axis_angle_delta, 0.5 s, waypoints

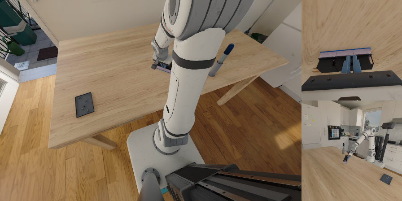R 492 -160 812, 27 -32 -91, 76 65 0, 6. Base. Camera -13 126 1307, 48 -18 -86, -35 -94 0

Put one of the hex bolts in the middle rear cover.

position: 0.2 -0.2 -0.2; rotation: 0.69 -0.43 0.58 0.4; gripper: 0.5
base: 0.0 0.0 0.0
